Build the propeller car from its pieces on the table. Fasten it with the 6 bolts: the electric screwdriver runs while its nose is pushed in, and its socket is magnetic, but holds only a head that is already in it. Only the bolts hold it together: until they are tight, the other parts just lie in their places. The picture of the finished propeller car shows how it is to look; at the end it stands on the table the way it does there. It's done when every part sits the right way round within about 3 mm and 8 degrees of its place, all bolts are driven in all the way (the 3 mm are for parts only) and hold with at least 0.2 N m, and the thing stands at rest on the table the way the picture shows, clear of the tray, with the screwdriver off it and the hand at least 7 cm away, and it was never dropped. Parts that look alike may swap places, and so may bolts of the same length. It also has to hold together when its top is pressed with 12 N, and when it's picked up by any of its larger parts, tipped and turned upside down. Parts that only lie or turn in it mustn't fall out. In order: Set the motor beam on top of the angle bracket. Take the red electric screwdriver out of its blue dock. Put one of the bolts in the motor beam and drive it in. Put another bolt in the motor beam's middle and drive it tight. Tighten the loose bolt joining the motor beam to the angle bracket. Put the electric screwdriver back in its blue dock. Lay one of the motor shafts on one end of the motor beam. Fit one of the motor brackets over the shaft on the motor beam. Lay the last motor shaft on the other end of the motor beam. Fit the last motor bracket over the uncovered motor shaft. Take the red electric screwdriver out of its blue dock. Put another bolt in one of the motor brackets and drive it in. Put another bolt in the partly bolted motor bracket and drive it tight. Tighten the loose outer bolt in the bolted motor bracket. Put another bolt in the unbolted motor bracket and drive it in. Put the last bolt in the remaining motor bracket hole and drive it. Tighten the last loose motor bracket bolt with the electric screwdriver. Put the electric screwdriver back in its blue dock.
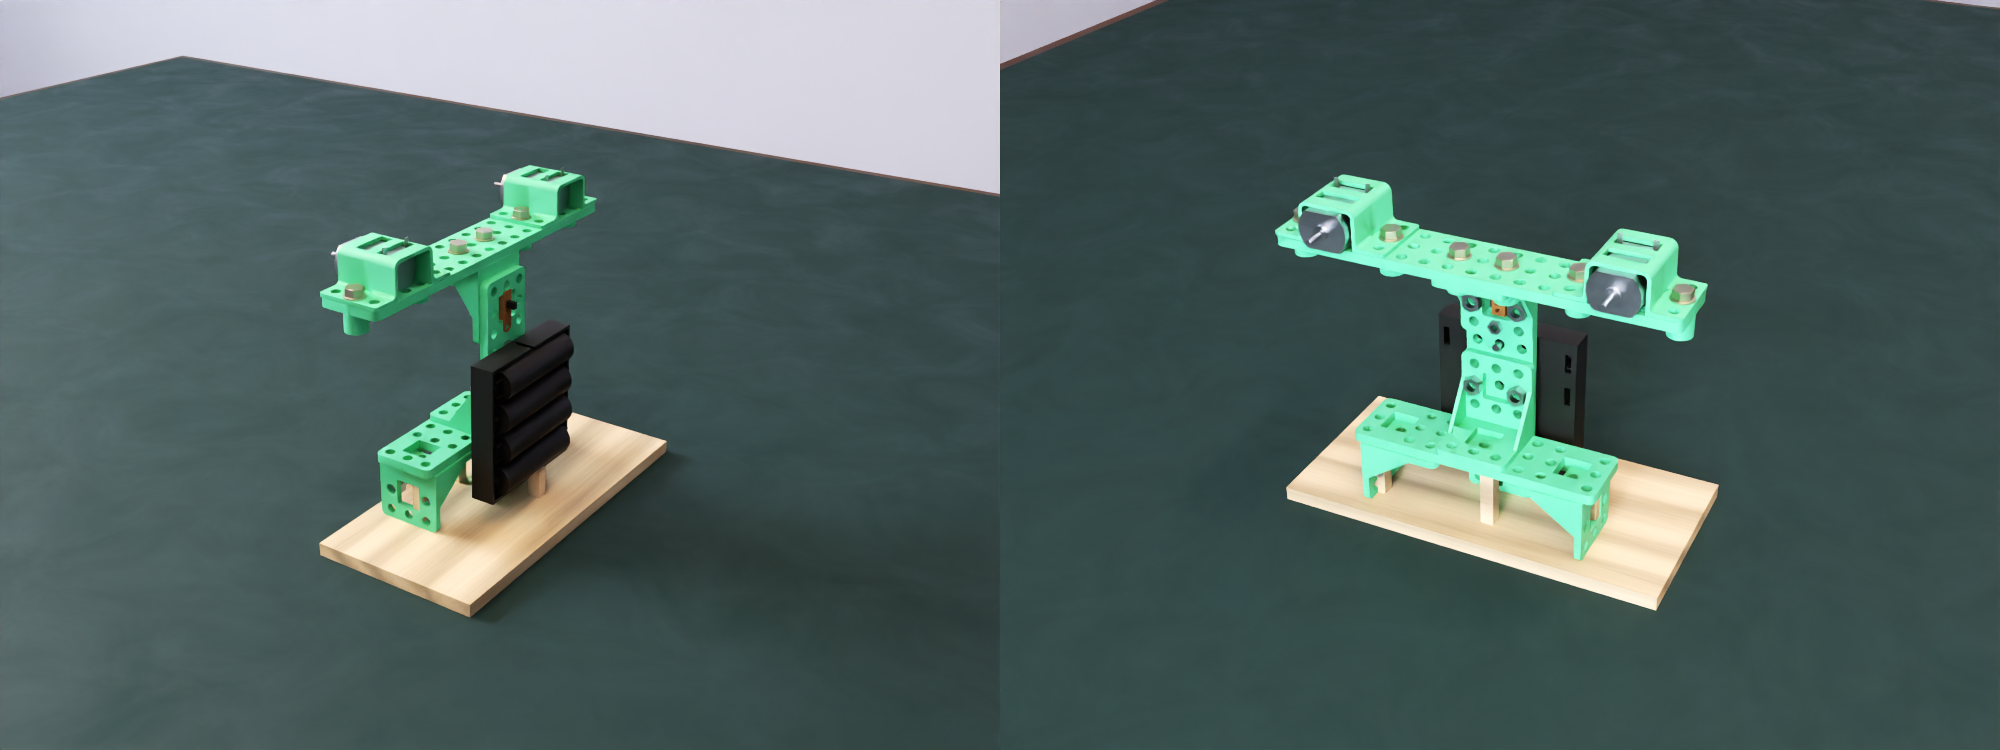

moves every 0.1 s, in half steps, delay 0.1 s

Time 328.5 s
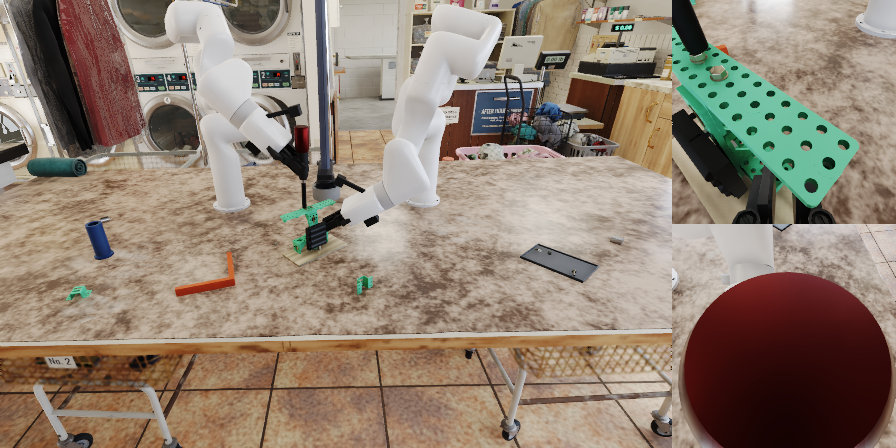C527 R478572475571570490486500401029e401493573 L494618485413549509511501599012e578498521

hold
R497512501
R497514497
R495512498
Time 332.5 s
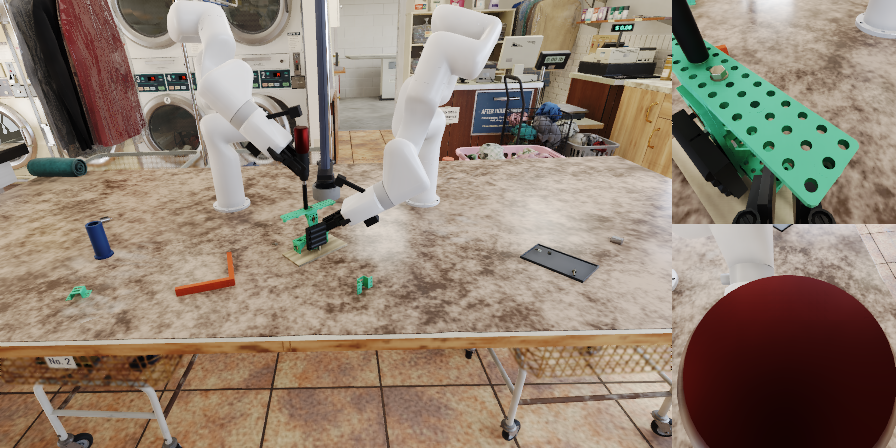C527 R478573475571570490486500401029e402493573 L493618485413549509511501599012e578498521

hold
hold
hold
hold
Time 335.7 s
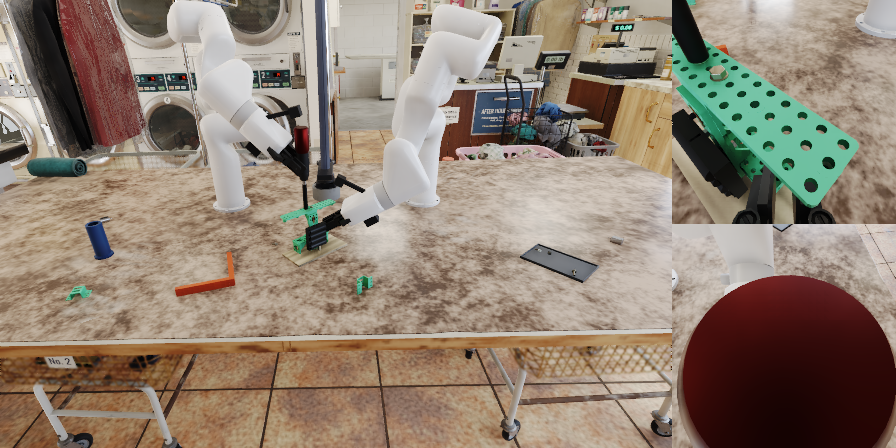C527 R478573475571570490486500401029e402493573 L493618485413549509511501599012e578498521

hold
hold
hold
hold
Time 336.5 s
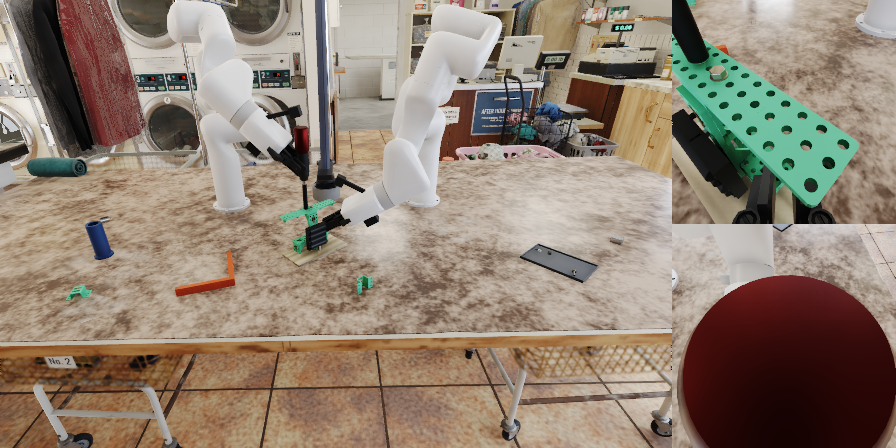C527 R478573475571570490486500401029e402493573 L493618485413549509511501599012e578498521

hold
hold
R497506503 L502508501
R497502503498500504500
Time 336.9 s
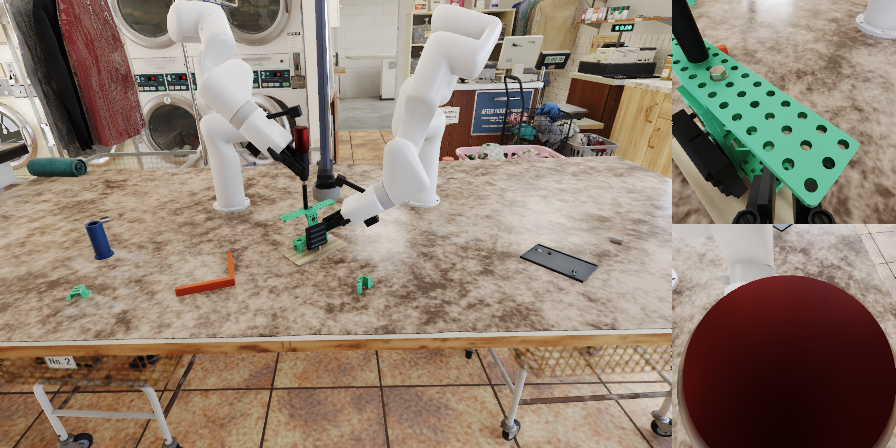C527 R478573475571570490486500401029e402493573 L493618485413549509511501599012e578498521

R497498503 L504508502
R496494500
R496488500
R496482498 L504506502
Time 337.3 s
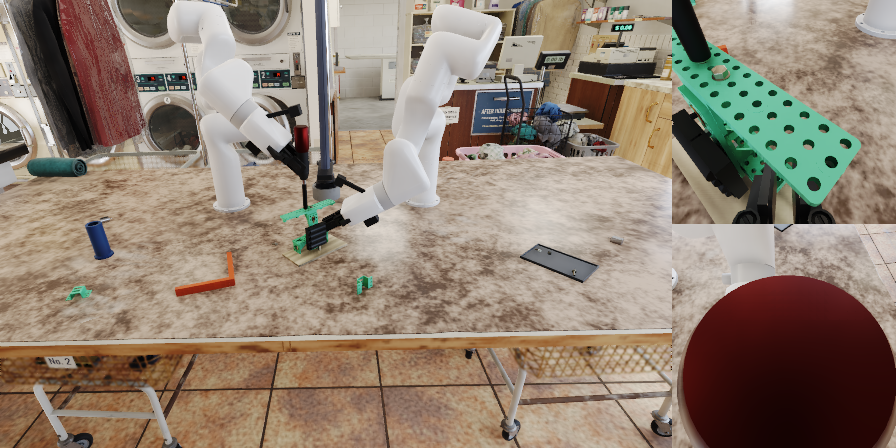C527 R478572475571570490486499401029e402494575 L493618485413549509511501599012e579499521

R497476497 L502504501
R498478499 L502498501
R499480502 L502494501
R500482500 L503492499
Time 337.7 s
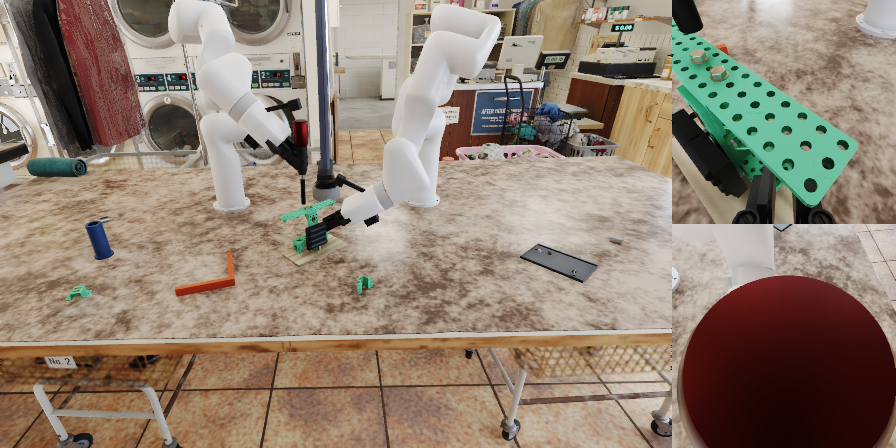C527 R478568475570571490486499401029e402494577 L494617485414550509510500599012e578498522

R501496498 L508494497
R500514500 L520498496
R499522502 L533498495
R500516500 L542494491
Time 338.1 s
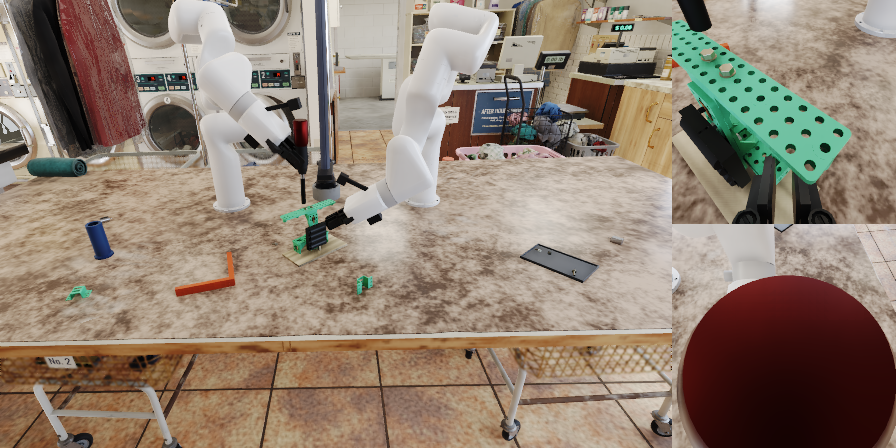C527 R478569475570571490486499401029e402494576 L496616484414550509510500599012e577497524

R500508500 L539488472501500503500
L529480456502500505500
L512466435500500509500
L492454435501502512500
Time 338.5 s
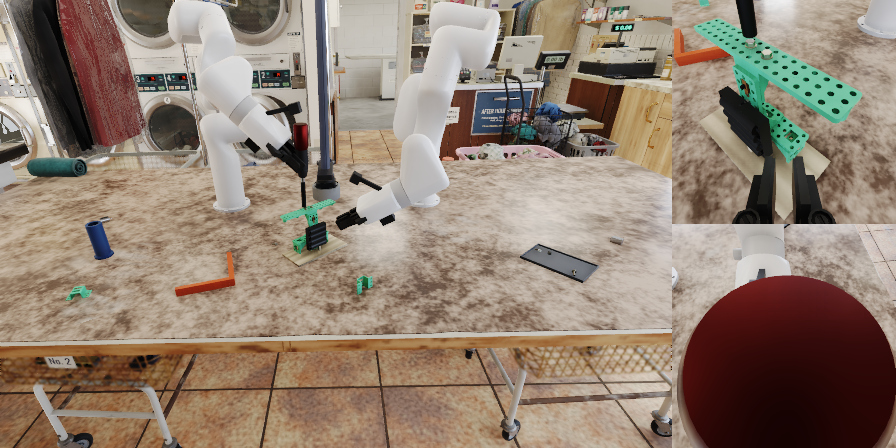C527 R478571475570571489486499401029e402494575 L504612476412547509510500599012e580497526

L478440446501502512500
L472434480502500510500
L470436522499500511500
L473450554501500512500
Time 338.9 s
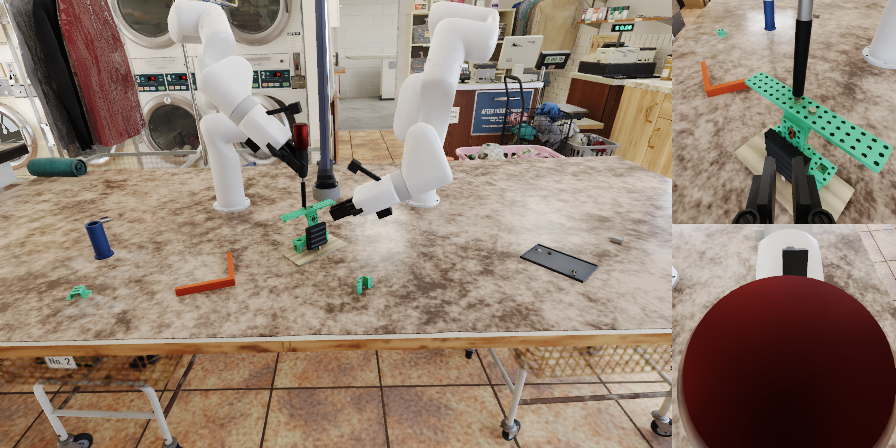C527 R478571475570571490486499401029e402494575 L499600469409541509510500599012e579496528

L476468566501500512500
L480484557500500509500
L484500543
L487510525501500503500
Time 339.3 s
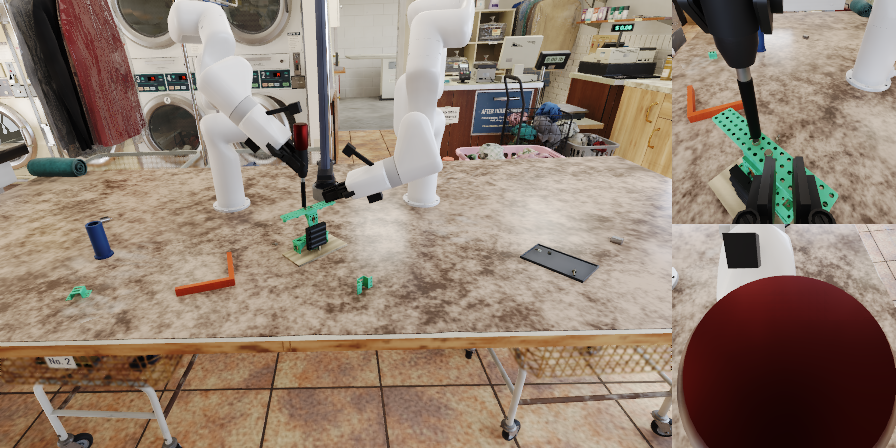C527 R478571475570571490486499401029e402494575 L494594482407535510511501599012e566491543

R500500500 L491512511501500503500
L494510504
L497510501
L500510500
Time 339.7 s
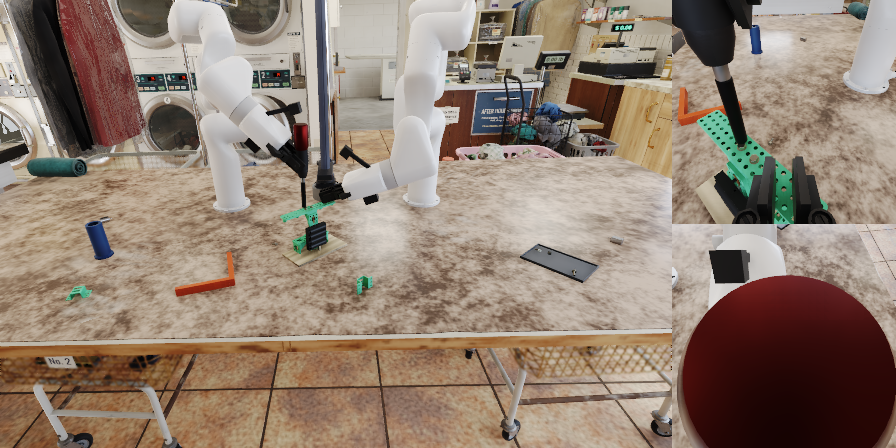C527 R478571475570571490486499401029e402494575 L493597483407534510511500599012e569492540

L502510501
L502508501
L501510503
hold
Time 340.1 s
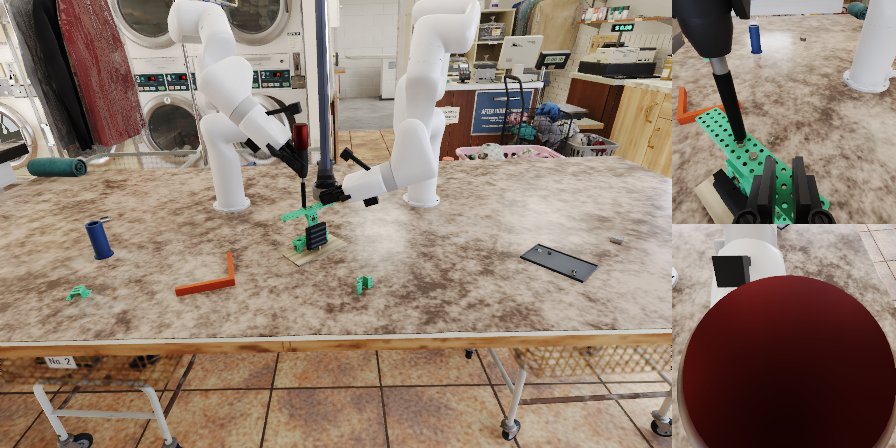C527 R478571475570571489486499401029e402494575 L493597483406534510511501599012e570492538

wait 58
L503510503
hold
hold
hold
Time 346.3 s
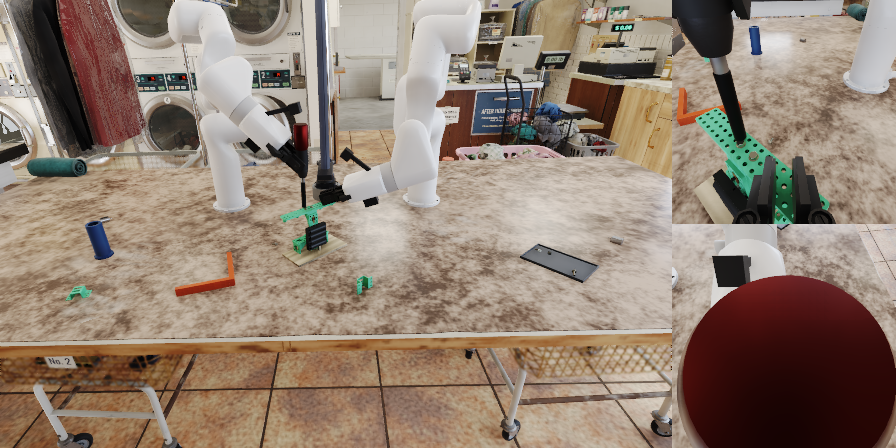C527 R478571475570571489486499401029e402494575 L493597483406533510511501599012e570492538

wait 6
R500496500
R500492500
R500484500
R500480500
R500478500501500498500
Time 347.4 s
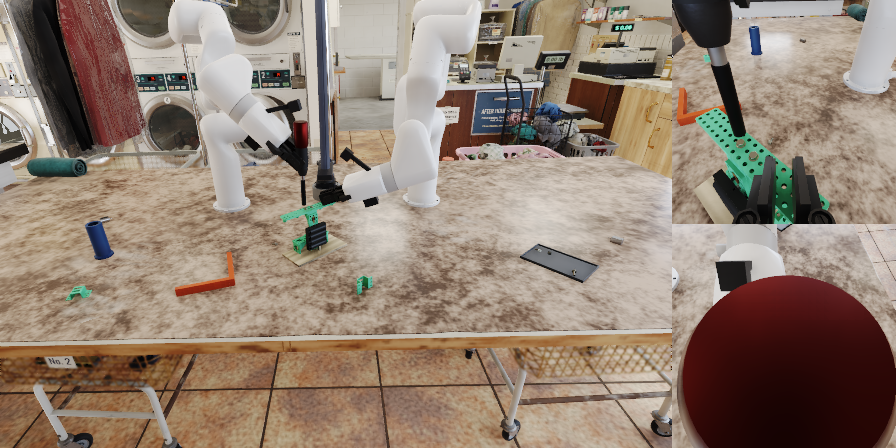C527 R478568475570571489486499401029e402494576 L493597483406533510511501599012e570492538

R500482500
R501496498499500497500
R500512500500500496500
R499520502500500496500
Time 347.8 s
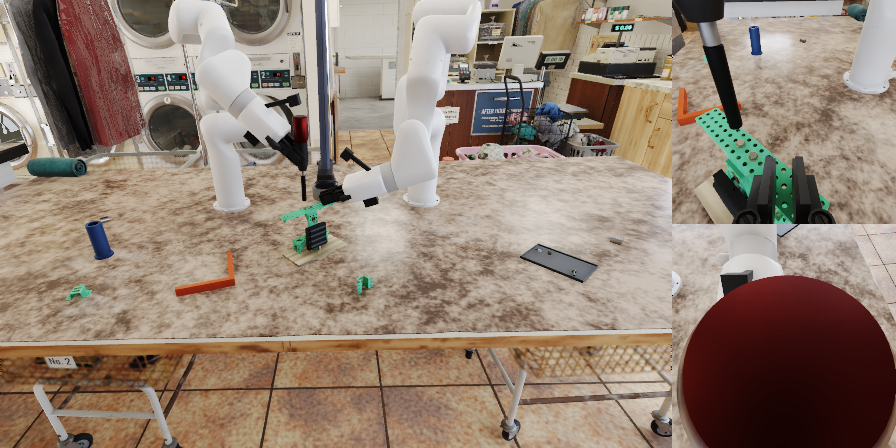C527 R478568475571570490486499401029e402494576 L493597483406533510511501599012e570492538

R500518500
hold
R500506500501500498500
hold
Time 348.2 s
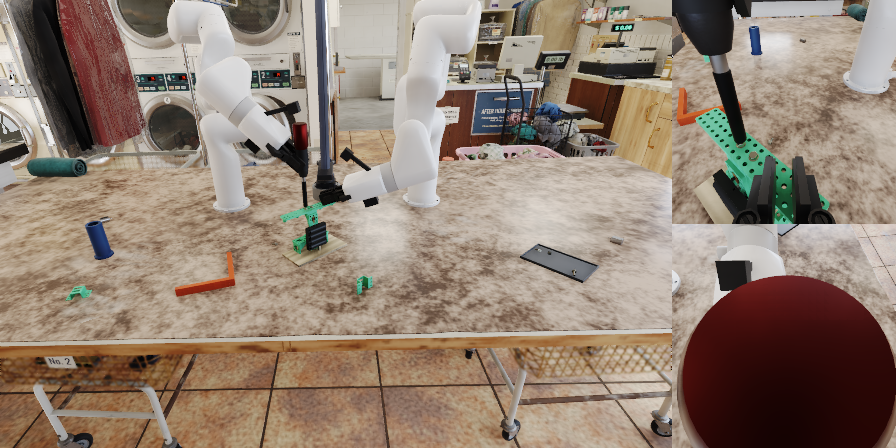C527 R478570475572569489486499401029e402494575 L493597483406533510511501599012e570492538

hold
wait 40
R500502500
R499506502
R499510502
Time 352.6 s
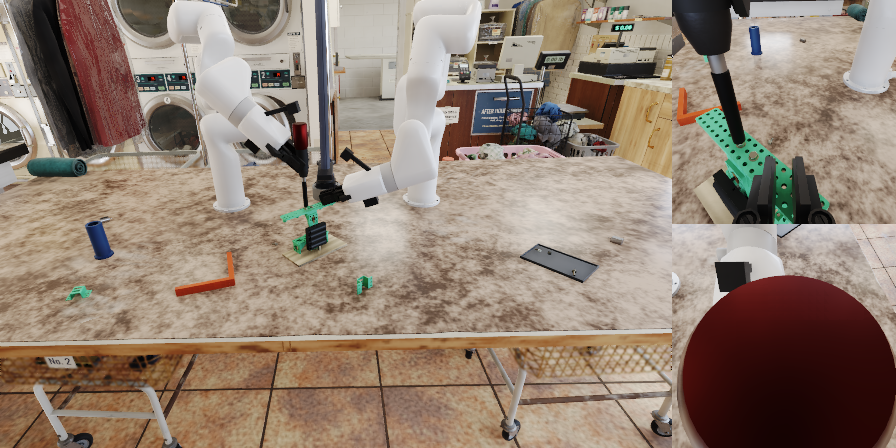C527 R478571475572568489486499401029e402494575 L493597483406533510511501599012e570492538

R500508500
R500508500
hold
R499510502
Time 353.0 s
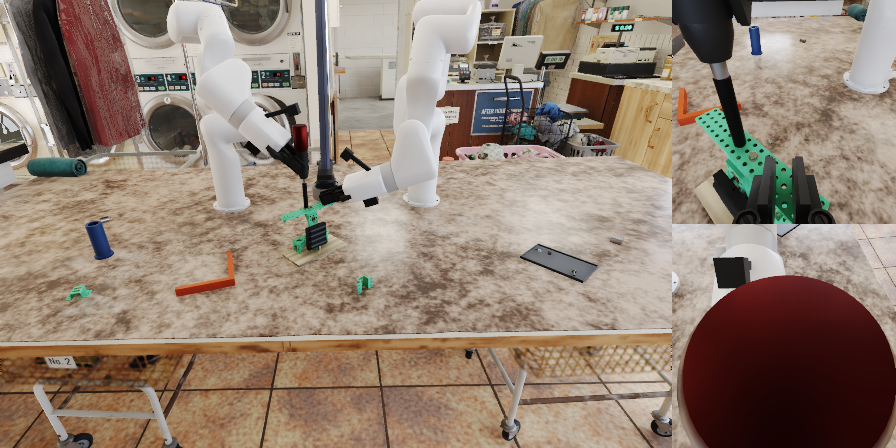C527 R478572475572568489486499401029e402494574 L493597483406533510511501599012e570492538

hold
hold
R499510502
hold
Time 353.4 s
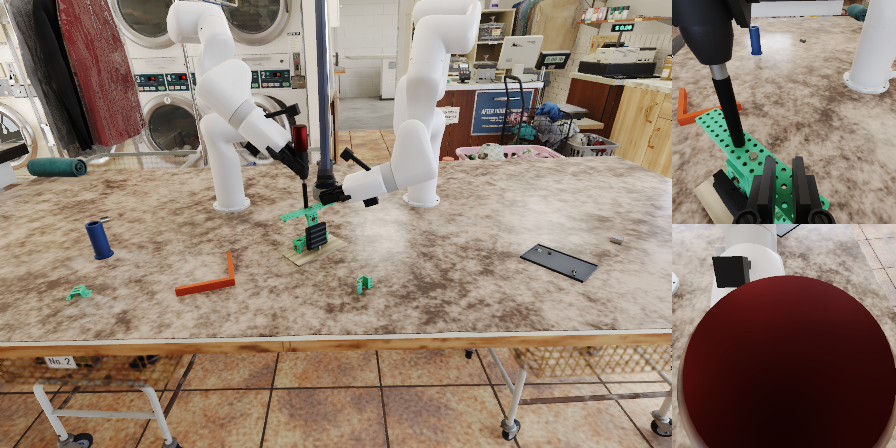C527 R478572475573568489486499401029e402494574 L493597483406533510511501599012e570492538

R499510502
hold
R500512504
hold
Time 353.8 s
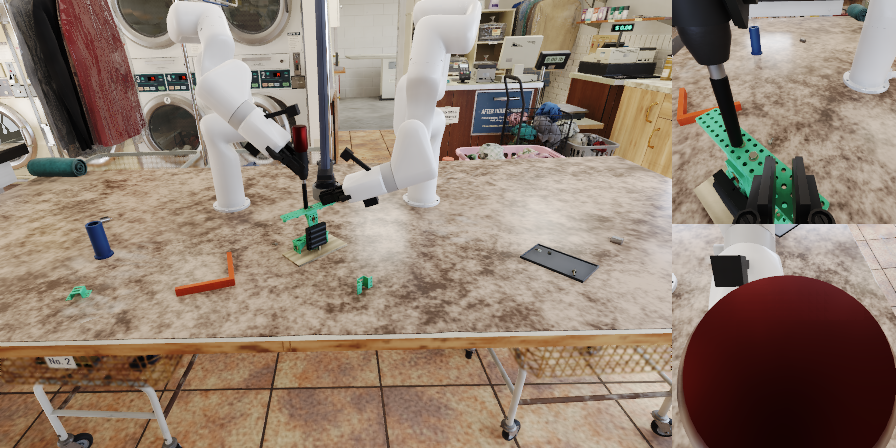C527 R478572474572568488486498401029e402494574 L493597483406533510511501599012e570492538

R500512504
hold
R505512509
hold
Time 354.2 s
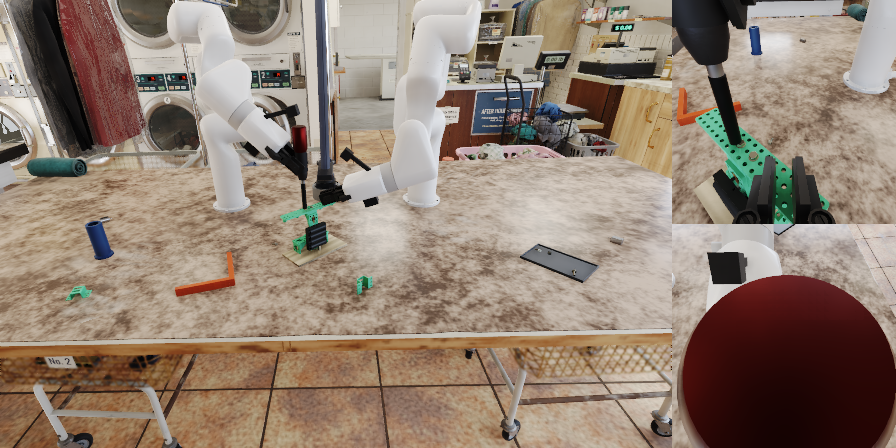C527 R478572474572568488486498401029e402494574 L493597483406533510511501599012e570492538

hold
hold
hold
R502512505
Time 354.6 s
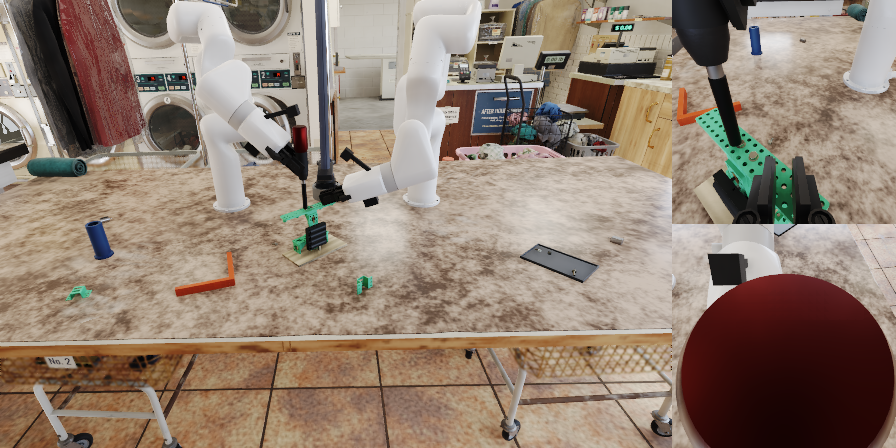C527 R478572475572568488486498401029e402494574 L493597483406533510511501599012e570492538

hold
hold
hold
hold
